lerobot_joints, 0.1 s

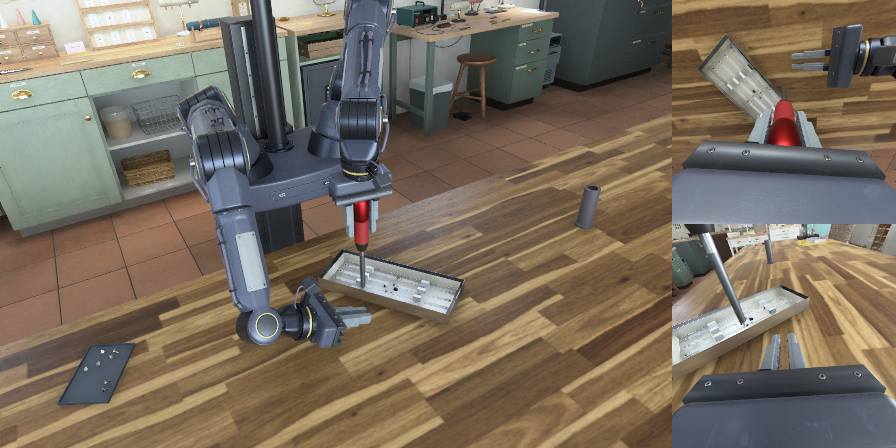R joints 7 82 -20 57 71 80 38, 584 -79 58, 1 94 -33, 100 -2 -1, 10. L joints -34 57 -9 69 -10 66 25, 524 -43 225, -3 0 -100, -16 -99 0, 35. Torso joints 565. Base. Camera 1233 -435 742, -77 37 -53, 46 89 -6
{"right_j1.pos": 7.5, "right_j2.pos": 82.4, "right_j3.pos": -19.9, "right_j4.pos": 57.4, "right_j5.pos": 71.2, "right_j6.pos": 79.7, "right_j7.pos": 37.5, "right_grip.pos": 9, "left_j1.pos": -34.0, "left_j2.pos": 56.9, "left_j3.pos": -8.8, "left_j4.pos": 68.9, "left_j5.pos": -10.5, "left_j6.pos": 66.3, "left_j7.pos": 24.8, "left_grip.pos": 32, "t1.pos": 564.8, "forward.pos": 0.0, "left.pos": 0.0, "turn_left.pos": 0.0}

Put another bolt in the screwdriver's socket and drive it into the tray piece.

{"right_j1.pos": 7.0, "right_j2.pos": 75.6, "right_j3.pos": -22.8, "right_j4.pos": 69.8, "right_j5.pos": 74.7, "right_j6.pos": 74.2, "right_j7.pos": 32.7, "right_grip.pos": 12, "left_j1.pos": -36.9, "left_j2.pos": 50.2, "left_j3.pos": -9.3, "left_j4.pos": 83.1, "left_j5.pos": -10.9, "left_j6.pos": 59.8, "left_j7.pos": 27.9, "left_grip.pos": 23, "t1.pos": 562.4, "forward.pos": 0.0, "left.pos": -0.2, "turn_left.pos": 0.0}
